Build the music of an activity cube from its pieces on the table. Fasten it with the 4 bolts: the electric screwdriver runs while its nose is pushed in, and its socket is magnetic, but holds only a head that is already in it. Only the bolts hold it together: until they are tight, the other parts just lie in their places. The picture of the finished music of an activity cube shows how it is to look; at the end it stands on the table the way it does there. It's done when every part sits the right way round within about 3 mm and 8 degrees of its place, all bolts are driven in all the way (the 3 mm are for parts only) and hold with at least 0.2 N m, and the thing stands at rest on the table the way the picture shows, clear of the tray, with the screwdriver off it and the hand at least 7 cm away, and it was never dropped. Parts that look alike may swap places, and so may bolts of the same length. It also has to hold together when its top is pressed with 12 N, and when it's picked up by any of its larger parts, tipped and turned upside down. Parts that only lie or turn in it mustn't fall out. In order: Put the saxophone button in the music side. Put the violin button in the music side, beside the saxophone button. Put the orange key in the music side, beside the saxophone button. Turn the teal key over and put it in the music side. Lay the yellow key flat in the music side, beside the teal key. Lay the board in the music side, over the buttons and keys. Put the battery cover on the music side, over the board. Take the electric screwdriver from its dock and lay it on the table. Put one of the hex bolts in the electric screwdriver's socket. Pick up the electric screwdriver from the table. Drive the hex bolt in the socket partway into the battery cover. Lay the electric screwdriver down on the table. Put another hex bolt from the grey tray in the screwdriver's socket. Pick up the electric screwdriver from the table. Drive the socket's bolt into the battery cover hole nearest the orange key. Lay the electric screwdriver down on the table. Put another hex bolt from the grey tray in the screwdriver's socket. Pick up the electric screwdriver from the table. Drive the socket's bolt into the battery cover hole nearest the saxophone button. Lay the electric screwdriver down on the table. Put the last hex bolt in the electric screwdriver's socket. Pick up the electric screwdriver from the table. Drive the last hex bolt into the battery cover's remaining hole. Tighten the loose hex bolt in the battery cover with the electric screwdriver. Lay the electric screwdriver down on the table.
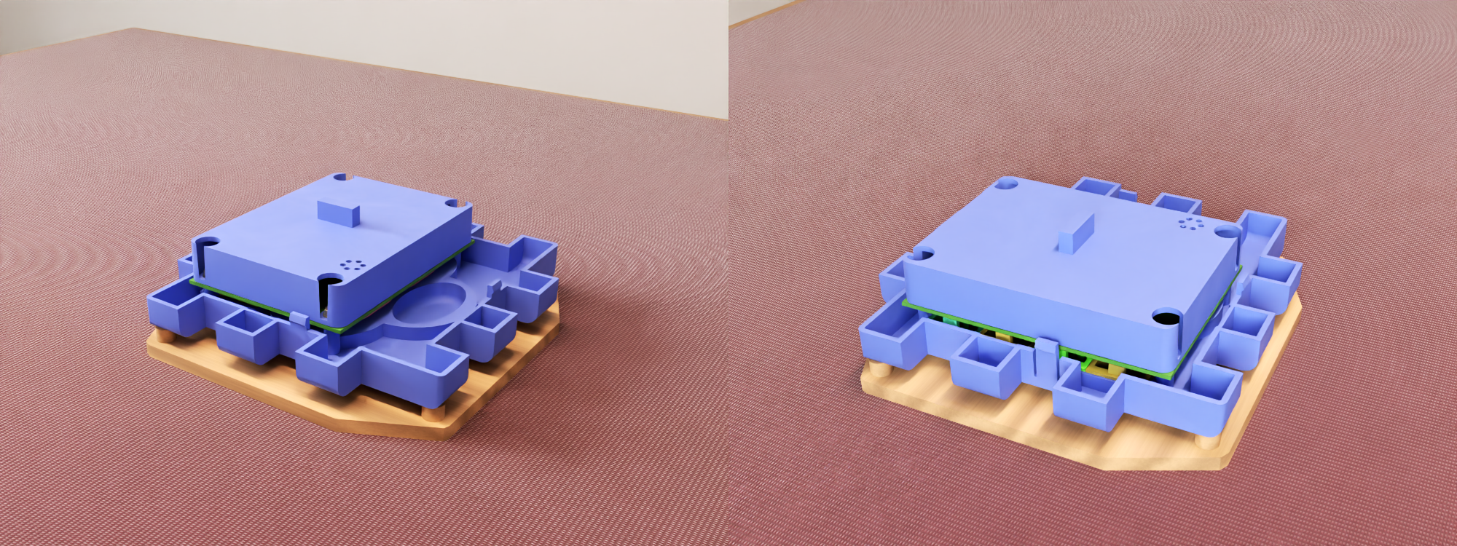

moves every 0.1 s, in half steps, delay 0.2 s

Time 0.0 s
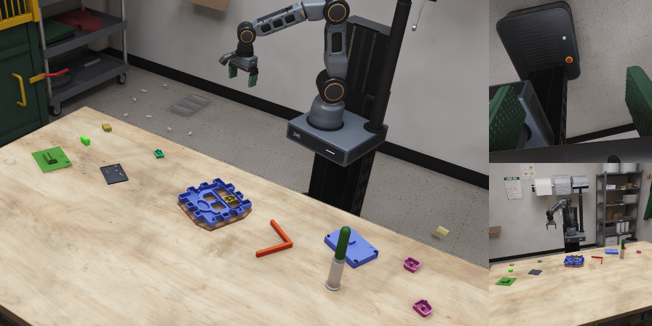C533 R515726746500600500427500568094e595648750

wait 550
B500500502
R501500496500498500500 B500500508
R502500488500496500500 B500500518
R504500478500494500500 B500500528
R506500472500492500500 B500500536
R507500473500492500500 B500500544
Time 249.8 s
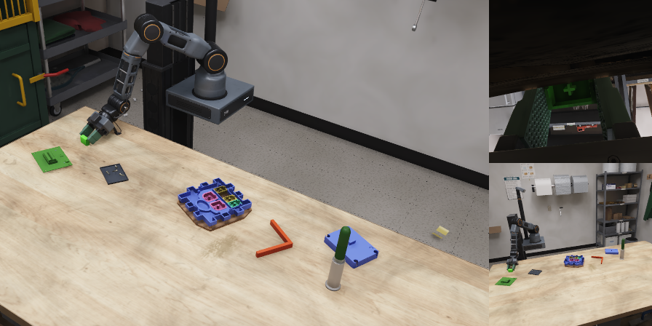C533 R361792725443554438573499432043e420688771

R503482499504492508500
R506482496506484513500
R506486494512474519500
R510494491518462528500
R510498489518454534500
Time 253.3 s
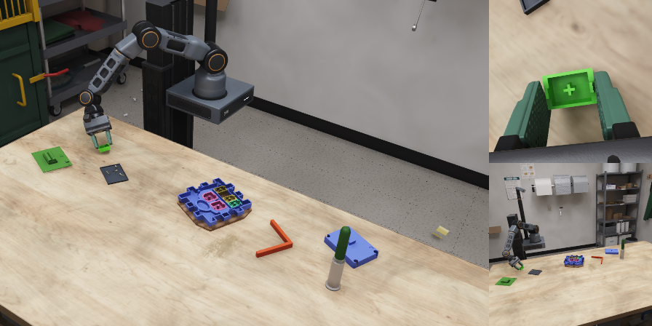C533 R383791711536575445407523470043e418694767

R508502496500454523500
R505504498500464519500
R505502498500476513500
R503500499500486506500
hold
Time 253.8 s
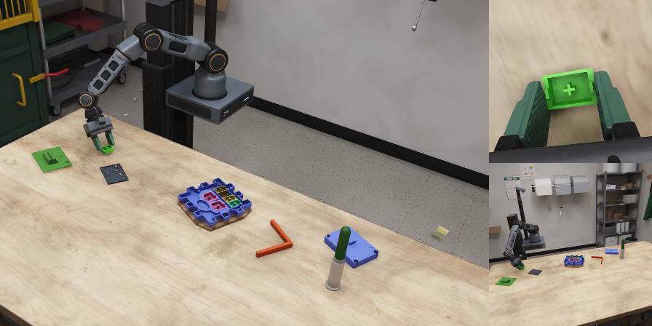C533 R385791710539583461426503433043e421694763

R500500500
hold
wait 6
R500502500
R500506500
R500508500
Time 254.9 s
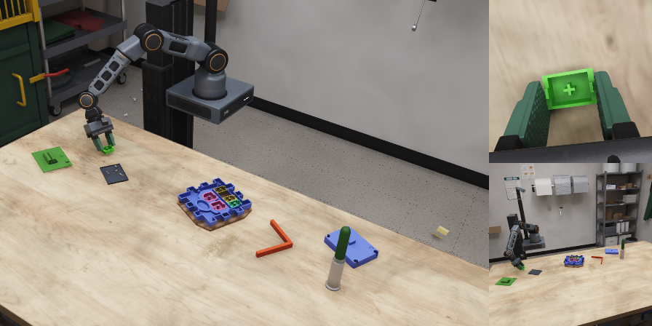C533 R385792709538585464432500427043e421694762

R500508500
R500506500
R502504501
R502504501
R500504500
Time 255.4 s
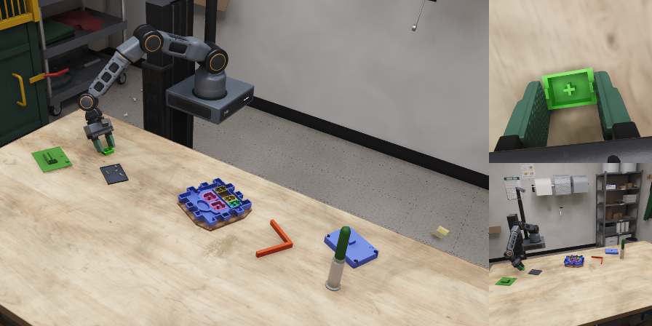C533 R385793709538585464432500427043e421696762

hold
R500500500
hold
hold
hold
hold
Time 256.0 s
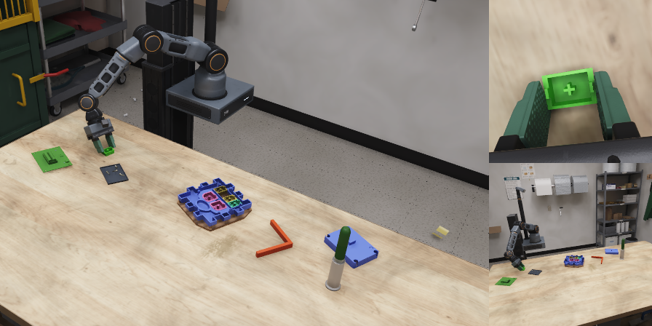C533 R386794709538585464432500427043e421696762

hold
hold
hold
hold
R500500500500500500515
R500500500500500500510
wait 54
R500498500
R500492500
R500482500
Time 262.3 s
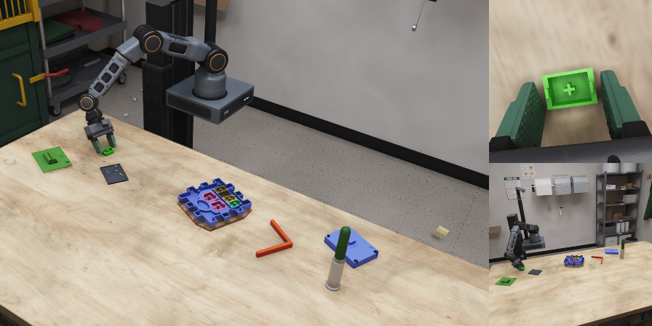C533 R386794709538585464432500427053e421696762

R500468500
R499456497501500503500
R491456490504500506500
R483466481511500510460
R474490472517500517460
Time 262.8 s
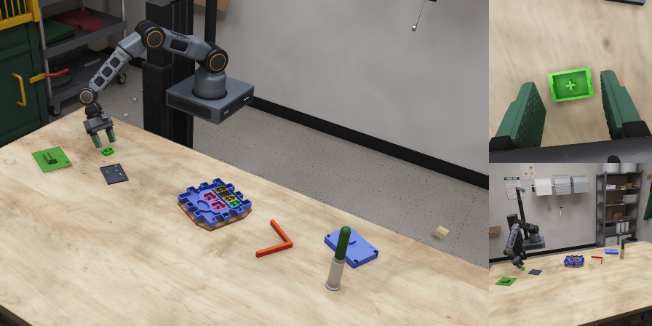C533 R385787709538585464431499427053e422691763

R468506465522500523460
R470516470520500522460
R476514477514500515468
R488508487507500509500
hold
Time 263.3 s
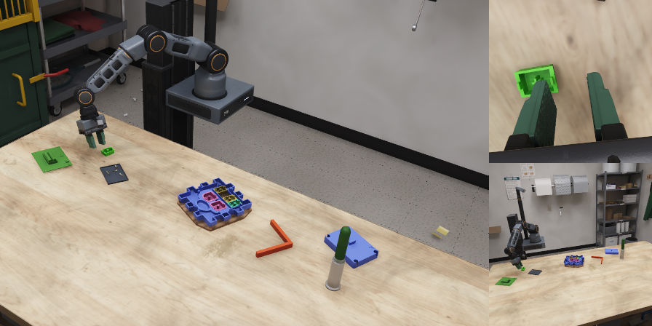C533 R379785702524595478432500427032e425694757

hold
hold
hold
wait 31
R505502504505500504500
R512506508509500510500
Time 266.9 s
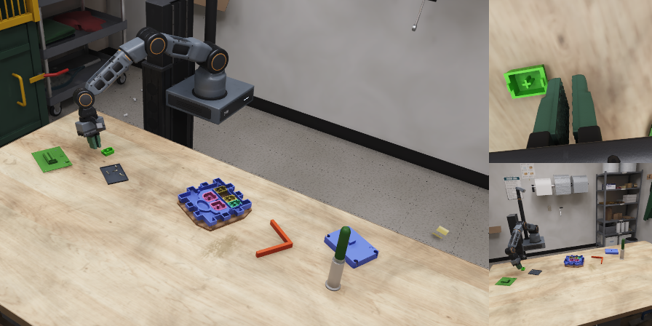C533 R377786701520596481432500427008e425696756

R519508513517500517500
R523512519522500523500
R521514518520500522500
R519516513517500519500
R510518508511500512500
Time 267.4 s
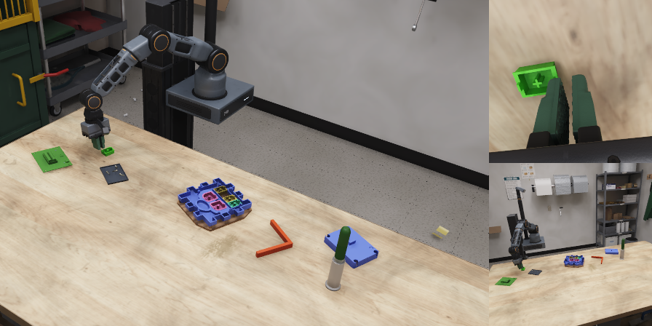C533 R381788703509599492432500427008e429691754

R505518504
R501514503
R500510500
hold
hold
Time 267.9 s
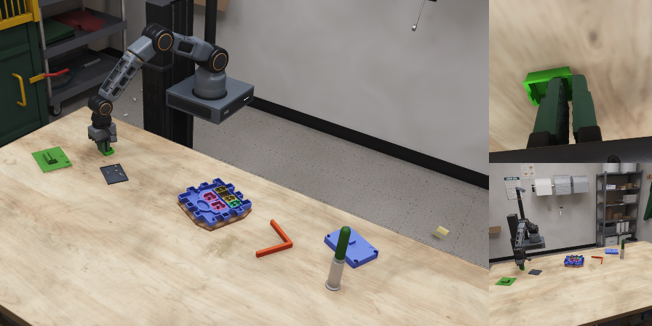C533 R383792706500600500432500427008e432690752

R500500500500500500492
hold
hold
hold
hold
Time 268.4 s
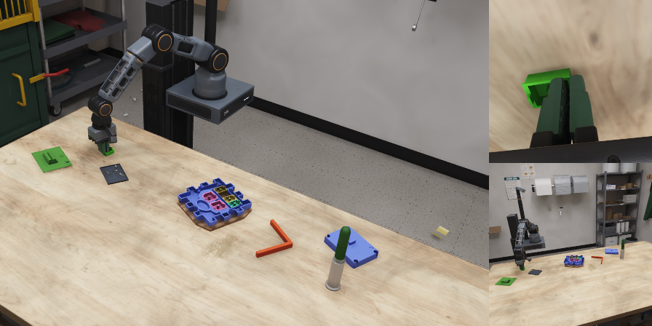C533 R383793706500600500432500427002e431691752

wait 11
R500498500
R500496500
R500488500
R500480500
R503472499
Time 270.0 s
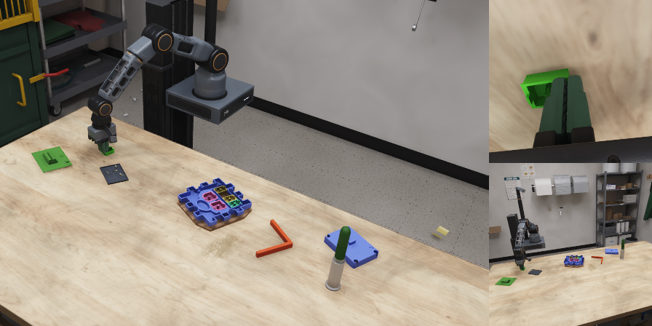C533 R383792705500600500432500427001e432690752

R508466496
R519458490
R529450483500502500500
R545452476
R559460466500502500500
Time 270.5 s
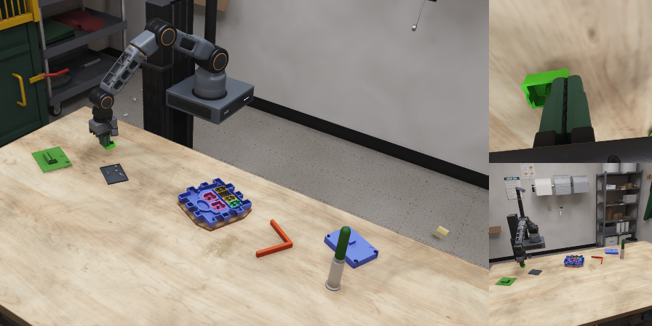C533 R386783704500600500431500427001e434685753

R572470460501504498500
R581482457501506498500
R584494455
R587498452500504500500
R589500451500506500500
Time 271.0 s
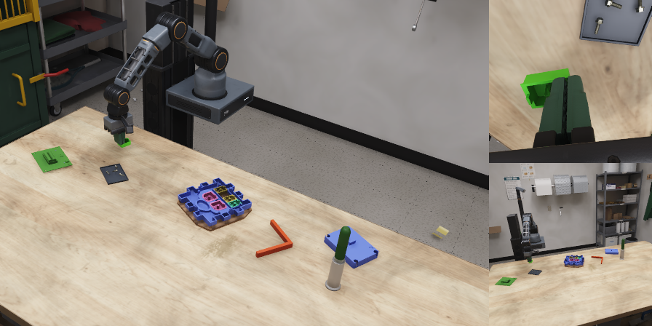C533 R404775694500600500429500430001e444678751

R591500452
R591500454500504500500
R589498453500506500500
R588498450
R588500450500504500500
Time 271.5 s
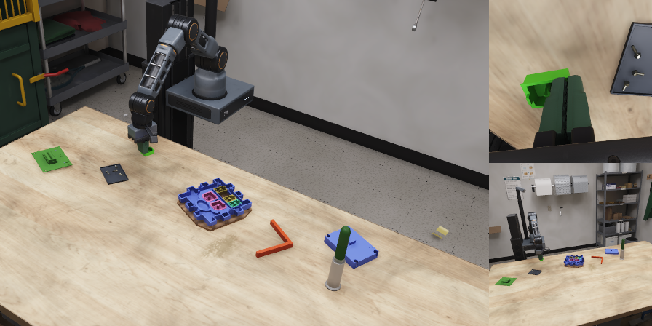C533 R428775681499600500426500433001e456677745

R589502453500506500500
R589502453498506499500
R589502453499504497500
R589500451501504498500
R588500450500504500500
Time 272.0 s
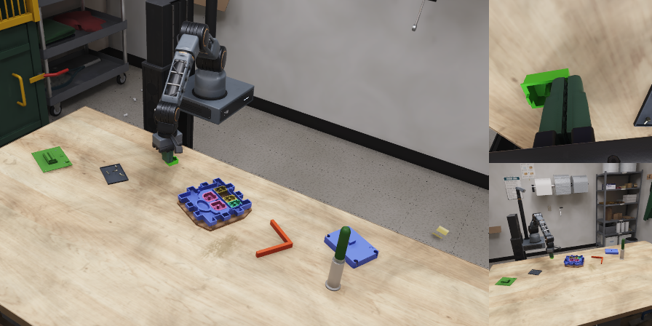C533 R452775668499600500423500437001e467680739

R587500452500504500500
R587500452498506499500
R589498451498506499500
R589500451
R584506454500504500500
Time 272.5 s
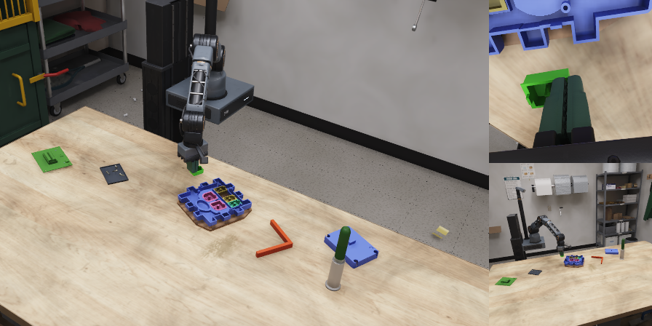C533 R476775655500600500420500440001e478688732

R577512457
R568514463498504499500
R553514470
R535512480501502498500
R519510490
